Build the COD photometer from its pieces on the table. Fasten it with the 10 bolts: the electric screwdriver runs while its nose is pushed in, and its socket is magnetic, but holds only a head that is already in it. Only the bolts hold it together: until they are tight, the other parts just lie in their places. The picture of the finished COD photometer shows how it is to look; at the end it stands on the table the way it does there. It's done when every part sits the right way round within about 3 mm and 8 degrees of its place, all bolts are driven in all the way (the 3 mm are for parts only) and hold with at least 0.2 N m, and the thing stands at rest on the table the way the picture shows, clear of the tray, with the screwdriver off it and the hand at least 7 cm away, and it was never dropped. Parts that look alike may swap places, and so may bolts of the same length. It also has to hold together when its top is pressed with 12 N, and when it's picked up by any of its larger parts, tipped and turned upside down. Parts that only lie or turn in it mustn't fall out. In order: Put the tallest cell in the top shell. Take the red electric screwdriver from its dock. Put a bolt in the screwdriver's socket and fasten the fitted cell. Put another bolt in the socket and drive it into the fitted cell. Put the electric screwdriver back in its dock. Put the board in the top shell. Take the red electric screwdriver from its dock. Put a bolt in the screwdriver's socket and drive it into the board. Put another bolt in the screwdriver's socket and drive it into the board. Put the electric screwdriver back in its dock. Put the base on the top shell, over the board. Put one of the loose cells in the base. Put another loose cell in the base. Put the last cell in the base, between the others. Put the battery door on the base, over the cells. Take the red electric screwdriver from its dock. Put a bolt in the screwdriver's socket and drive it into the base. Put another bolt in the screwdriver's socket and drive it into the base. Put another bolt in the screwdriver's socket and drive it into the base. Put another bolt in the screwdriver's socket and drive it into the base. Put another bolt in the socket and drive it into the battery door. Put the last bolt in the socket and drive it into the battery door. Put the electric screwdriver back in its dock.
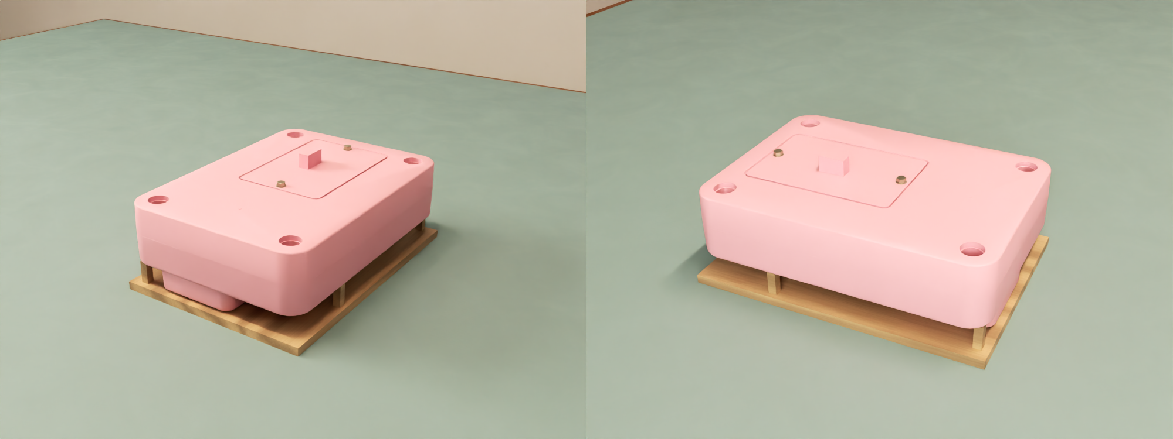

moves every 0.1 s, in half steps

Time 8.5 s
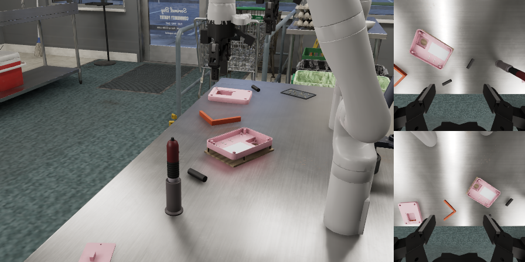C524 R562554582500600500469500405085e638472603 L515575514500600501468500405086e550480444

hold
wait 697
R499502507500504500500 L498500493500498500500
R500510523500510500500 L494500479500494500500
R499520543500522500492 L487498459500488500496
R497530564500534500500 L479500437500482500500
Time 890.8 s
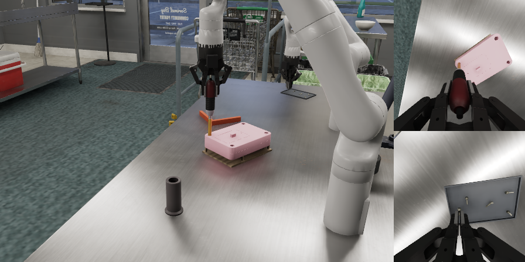C524 R617640717501600499562499422002e599505664 L511595543501600501600499507030e541489475

R457482445491456505500
R450486431489448507500
R448488424491446508500
R447488426491446508500
R445490425490444510500
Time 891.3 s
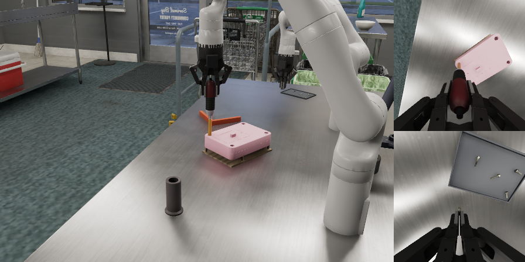C524 R604636700497600491590499457002e601498655 L511595543501600501600499507030e541489475

R445490425490444510500
R448490424490446512500
R448488424491446514500
R448488424493446515500
R449488423493446515500
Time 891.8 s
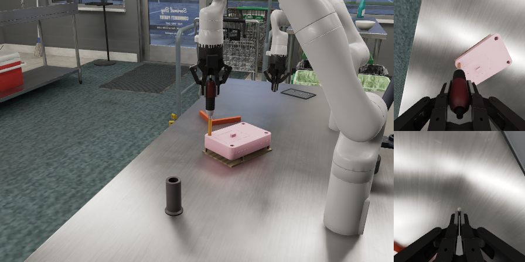C524 R590633680493598481599508506002e604492649 L511595543501600501600499507030e541489475

R451488424492448517500
R451488424492448519500
R451490424492446519500
R454490424494448521500
R455490422494448521500e503492487
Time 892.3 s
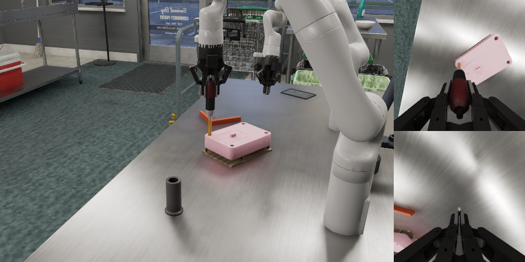C524 R577631660490595471582524551002e606489645 L511595543501600501600499507030e541489475

R455488422495448522500
R454488420494448523500
R456488421496450525500
R457490419496450525500
R456490421496450527500
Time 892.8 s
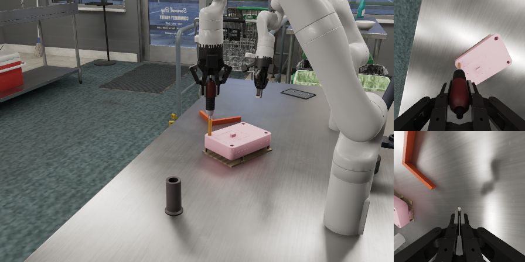C524 R565628639486592462544540581002e607488642 L511595543501600501600499507030e541489475

R456488421496452527500
R459488420496452527500 L500500500
R460488419496452530500 L500502500
R460488419496452530500 L500504500
R460488419498452532500 L500504500
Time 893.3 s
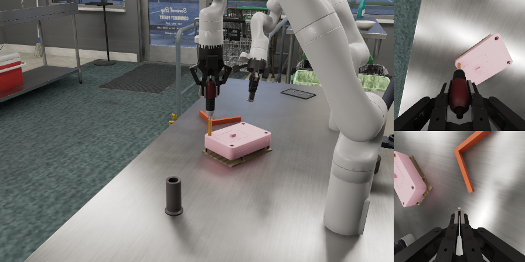C524 R555625620483587454498547588002e607488644 L511596543501600501600499507030e541489475

R461488417498454532500 L500504500
R464488417496456533500
R465490415498456534500 L500504500
R466490418500454536500 L500506500
R464490417500456536500 L500508500
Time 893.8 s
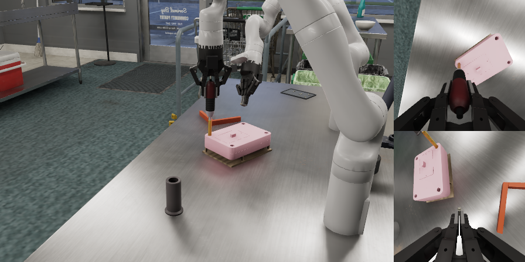C524 R544622596480581444445538574002e604492647 L511596543501600501600499507030e541489476

R464488417498458537500 L500510500
R465488415498458537500 L500512500
R465486415500458538500 L500512500
R465488415500460538500 L500512500
R467490420500462538500
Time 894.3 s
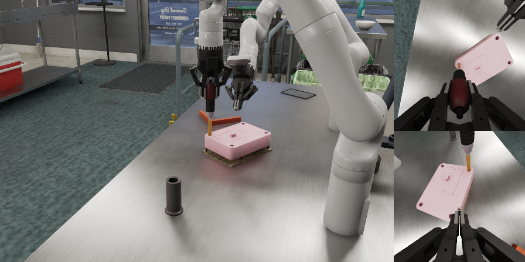C524 R535619574478574436412513545002e595499653 L511597543501600501600499507030e541490476

R470502429500470531500 L500512500
R476524447501484518500
R483540461499494507500
R489544473
R494536479
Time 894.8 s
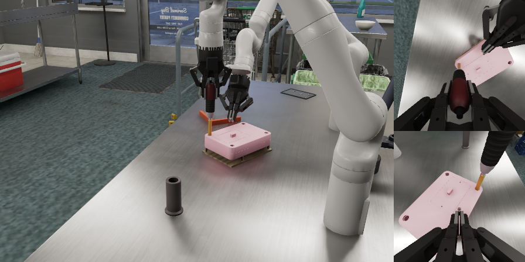C524 R530625560477570433405499531002e583511656 L511597543501600501600499507030e541490476

R498524490
R500516497 L500512500
R499512502
R500510500
hold
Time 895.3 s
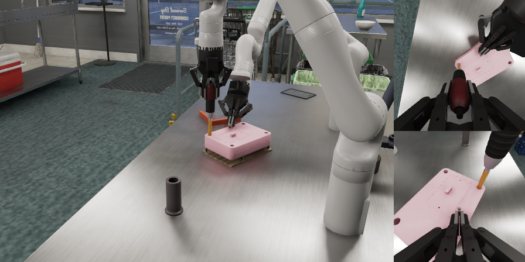C524 R529628559476570432405498532002e579516658 L511597543501600501600499507030e541490476

hold
hold
hold
hold
hold
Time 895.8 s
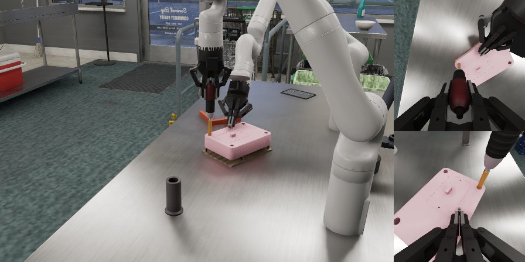C524 R529628559476570433405498532002e579515657 L511597543501600501600499507030e540490476

hold
L501510498
L500512500
hold
hold
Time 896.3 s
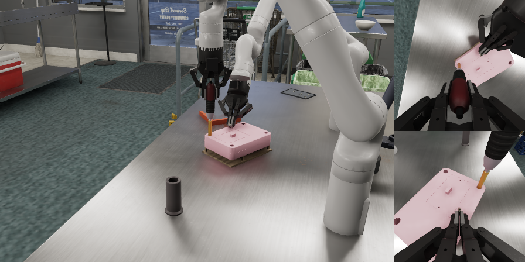C524 R529628559476570433405498532002e579515657 L511598543501600501600499507030e540490476

L501512498
hold
L500512500
hold
L500514500
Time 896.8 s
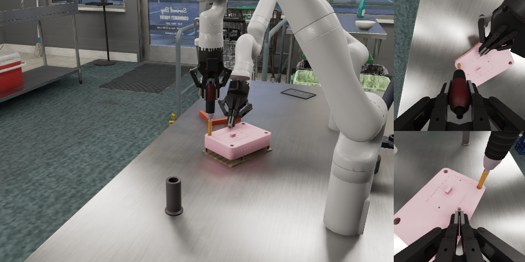C524 R529628559476570433405498532002e579515657 L511598543501600501600499507030e540490476

hold
hold
hold
hold
hold
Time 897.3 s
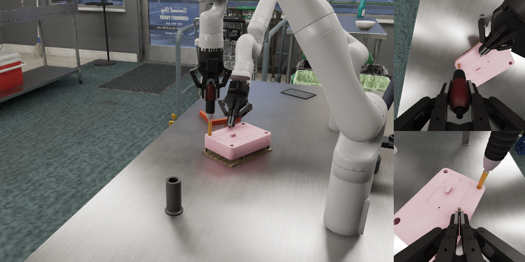C524 R529628559476570433405498532002e580516658 L511598543500600501600500507030e540490476

hold
L501512498
hold
hold
hold
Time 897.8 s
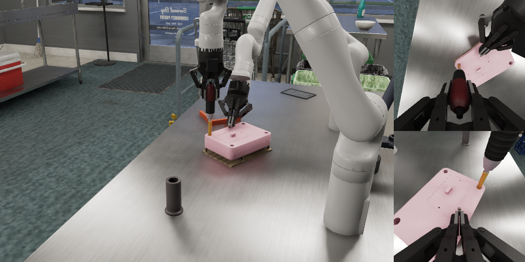C524 R529628559476570433405498532002e579515657 L511598543500600501600499507030e540490476

hold
hold
hold
L501512498
hold
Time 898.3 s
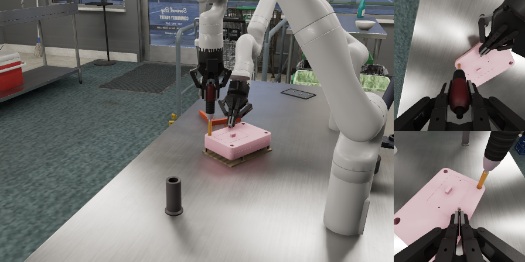C524 R529628559476570433405498532002e579515657 L511598543501600501600499507030e540490476

hold
hold
hold
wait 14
L501508498
L500498497
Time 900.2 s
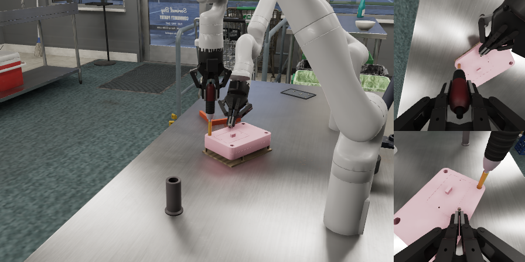C524 R529628559476570433405498532002e579515657 L511598543500600501600499507030e540490476

L500486497
L500478500
L502470501
L502472501
hold
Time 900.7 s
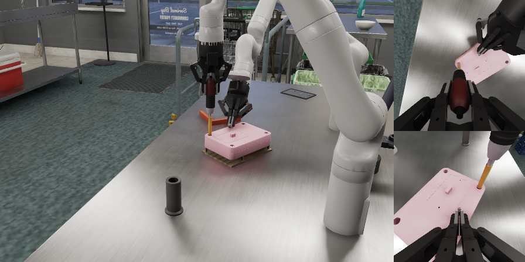C524 R529628559476570433405498532002e579515657 L511593543501600501600499507030e542489475

hold
hold
hold
hold
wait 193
R502504501 L500496500
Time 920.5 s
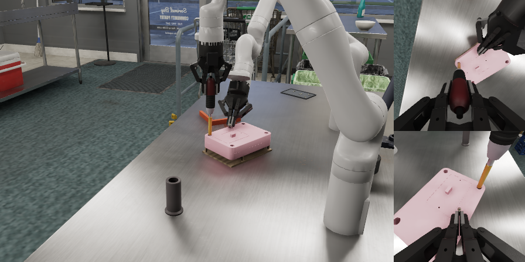C524 R529628559476570433405498532002e579515657 L511593543501600501600499507030e542489475

R504492508 L500486500
R505478517 L500472500
R500466528497500500500e536470506 L500464500
R499466543494500501500 L502466501
R496474566492500504500 L502468501
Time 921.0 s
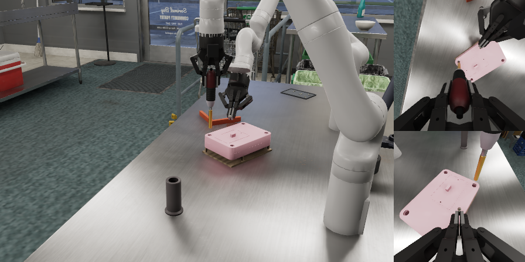C524 R530623565476569432405499532002e586510659 L511587543501600501600499507030e543488474

R493484579489498504500 L504470508503500500500
R495506586486498504500 L509476518511500496500
R495522583487500503500 L516488534523500493500
R496536572489500501500 L526496554538500487500
R496536553493500502500 L536498570548500485500
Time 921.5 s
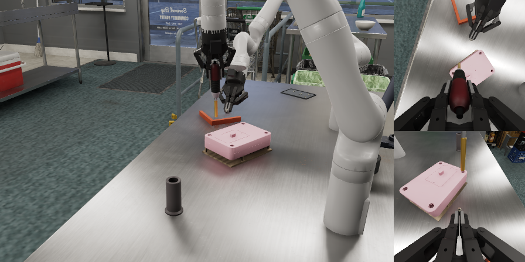C524 R528626587474561425405499532002e596521676 L515583552507597521599492506030e544486469

R497530536496500502500 L535498572548500485500
R498518522497500500500e500518513 L531500564540500489500
R498508512 L519518544523500493500
L513534528
L508538519503500497500
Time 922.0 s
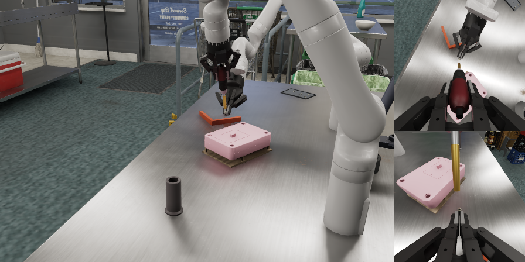C524 R528629591474559424405499532002e597526681 L521587564513589543599484503030e540487463

L506528515
hold
L502504501
hold
hold
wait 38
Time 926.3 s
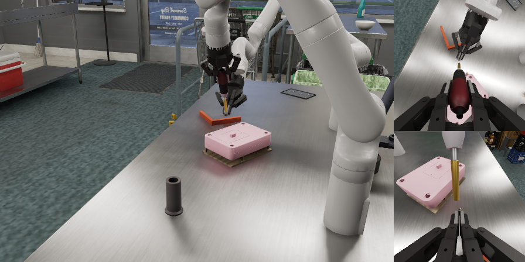C524 R528629591474559424405499532002e597526680 L522591566514589543599483503030e538488465

R502500494499496507500
R503498487499492517500
R503498484500490523500
R499494486502490523500
R496492492505490519500
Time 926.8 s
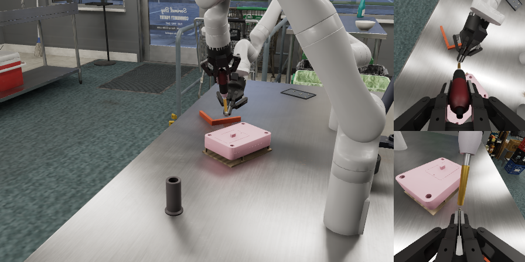C524 R528629588471556422404485526002e599532685 L522591566514589543599483503030e538488465

R497490495506490518500
R498492499504494514500
R498494499
R497494497
hold
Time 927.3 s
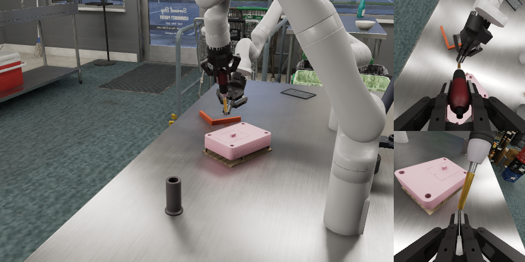C524 R527627587469555423405476521002e601532686 L522590566514589543599483503030e538488465

R496496499 L500500500502514507500e482508491
R497498500500500497500 L500502500506538518500e461520479
R497498500 L498502499510554526500e453526475
R498498499500502497500 L498502499509564528500e442534476
R500498500497502497500 L500500500510568529500e432546476
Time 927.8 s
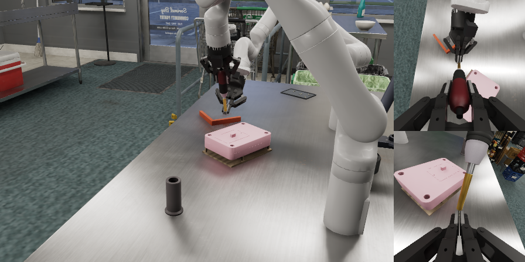C524 R527626587470556423405477521001e600531685 L521590566513589544597498475030e530492460

R500498500497502497500 L500500500506538515500
R499500502498504496500 L500502500498486490500e506496505
R501500498497504495500 L502500501491446472500e550468527
R501500498498504493500 L504498501488432467500e574456539
R500498500498504493500 L504498501488428467500e579458543
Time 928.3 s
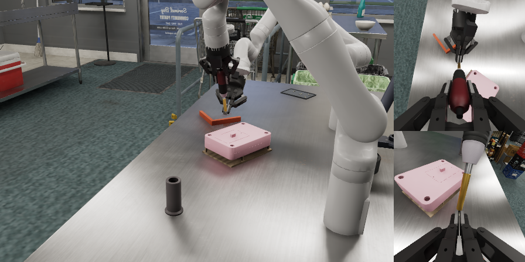C524 R527626587470555422405482524001e600531685 L521591566515589544597496476030e532491462

R500498500498504490500 L504498501487428469500e576464543
R503500500496504489500 L506498502487426469500e574472545
R504500498496504489500 L504498501486426466500e569478545
R501498498498506490500 L503498500488428467500e564484544
R501498498498506490500 L503498500488428467500e562488545
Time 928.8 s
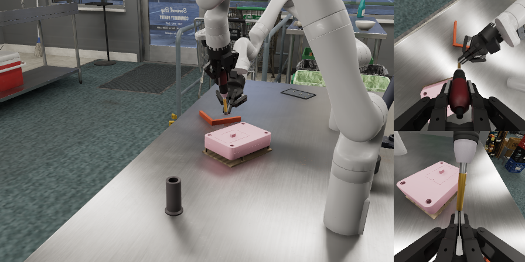C524 R527626587472556422405492529002e598529683 L522591566513589544581465546030e550484473

R500498500496504492500 L502498501490438471500e554492541
R501498498495502493500
R500498500497502495500 L502498501499502502500
R501500498 L500500500501522511500
L500502500504526511500
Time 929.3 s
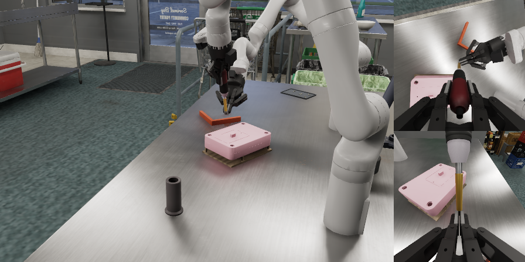C524 R528626587473556422405498531002e598528682 L522590566512590543567461563030e557483478

L498502499504516508500
hold
hold
hold
L500500500500500500500
hold
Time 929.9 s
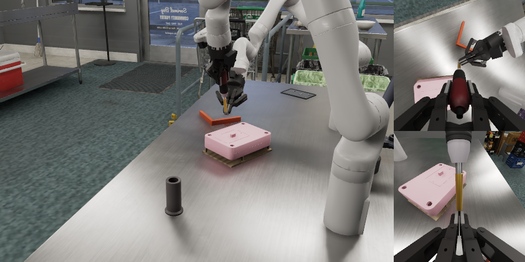C524 R528626587473556422405498531001e597528682 L522590566512589543573462557030e556483477

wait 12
R500500500500500500514
R500500500500500500504
hold
hold
hold
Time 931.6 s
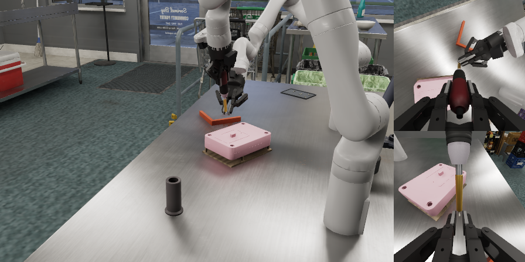C524 R528626586473556422405498531009e597528682 L522591566512589543573462558030e556483477

hold
hold
hold
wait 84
R502496507 L500492497
R508486519 L498480490
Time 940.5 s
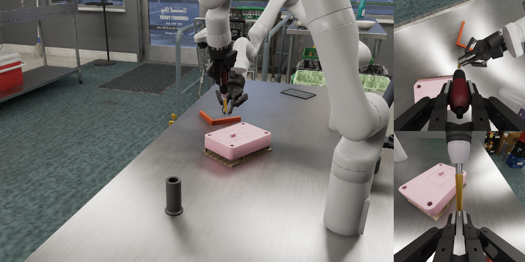C524 R528626587473556422405498531010e598528682 L522590566512589543573462557030e556483477

R512480533500502497500 L503472484499500502500
R519480541500506490500 L518476478493500502500
R526488547501514480500 L543486476486500504500
R537498556501522467500 L567492472479500506500
R545506562500530459500 L583496467472500509500
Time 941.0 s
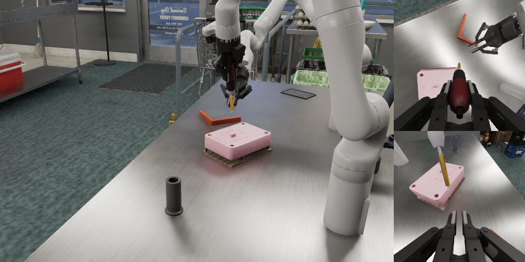C524 R534623598473560425409511541010e606518680 L530586560510593535573470561030e564480474

R550508566500534456500 L590500465470500509500
R551508567499536453500e521442458 L594502463468500510500
R551508567501536454500 L593502462468500510500
R550508569502538456500 L587500465472502509500
R550510569502540456500 L569502471477502507500
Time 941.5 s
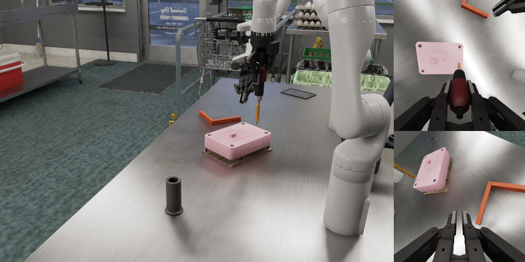C524 R547625616476570433439542567010e612504670 L553586551501600509575493566030e577477475

R550508569501540457500 L548508482483500505500
R548510567503540458500 L525518492
R549510570504542460500 L508520496
R549510570503544461500
R550508571505544463500
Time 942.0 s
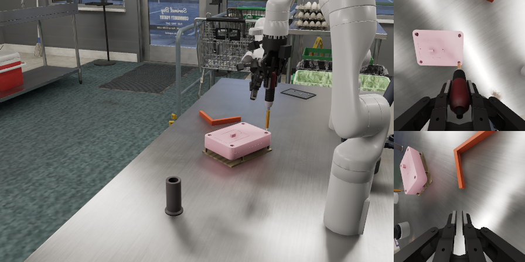C524 R561627635479579443487555582010e615496662 L560589548499600502575499566030e579478477

R551508567505544463500
R550508566506546464500
R551510567505548465500
R550508569505548468500
R550508569507548469500
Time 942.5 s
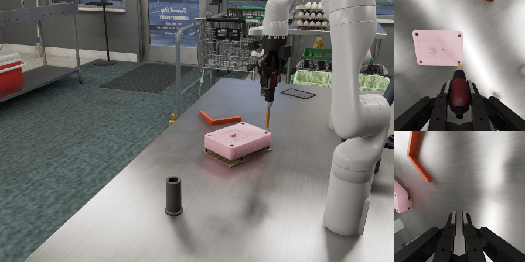C524 R574629652483587454539549578010e615493657 L559589548499600502575499566030e579478477

R551506567507548469500
R550506569507550469500
R552508570507550472500
R550508569509550473500
R552508570510552475500
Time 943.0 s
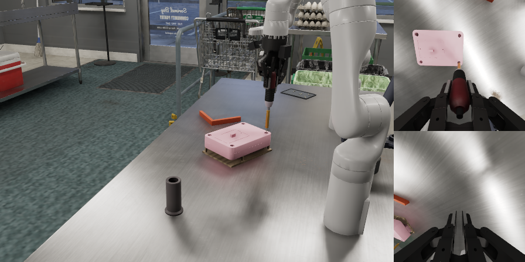C524 R588631670488593466580529552010e614492655 L559589548499600502575499566030e579478477

R550508569509552476500
R550508569509554479500
R550508569509554479500
R550506569511554480500
R550506569512554482500
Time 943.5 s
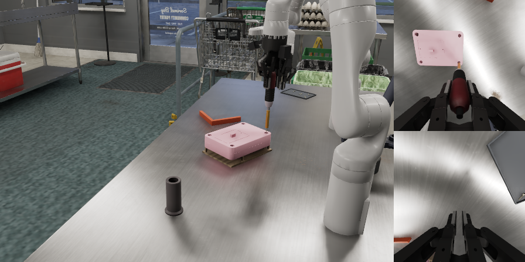C524 R601632689492597479599510507010e611493656 L559589548499600502575499566030e579478477

R551508567513554484500
R550508569511554486500
R552508570511556486500
R550506569513556487500
R548508565513552490500
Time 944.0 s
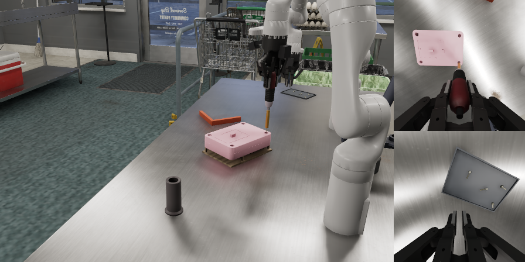C524 R613634705497599490593499463010e608497660 L559589548499600502575499566030e579478477

R543506558513548493500
R536506547511540493500
R525502533508526496500
R515502517504514498500
R508502509
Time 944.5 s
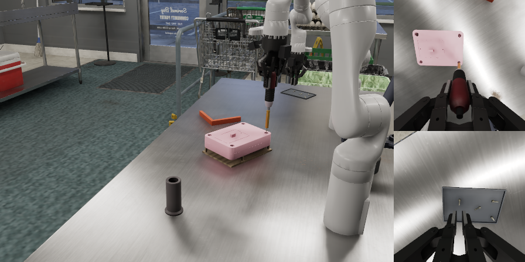C524 R622635717500600500574500433010e607501663 L559589548499600502575499566030e579478477

R502500504501502498500
R500500500
hold
hold
hold
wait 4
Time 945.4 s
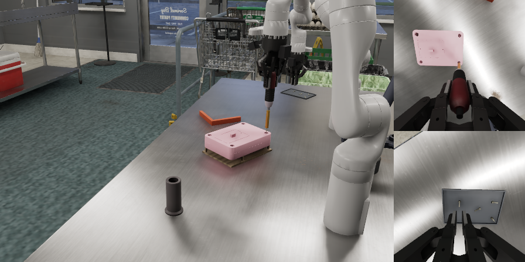C524 R623636717501600500573499432010e606501663 L559589548499600502575499566030e579478477

hold
hold
hold
hold
hold
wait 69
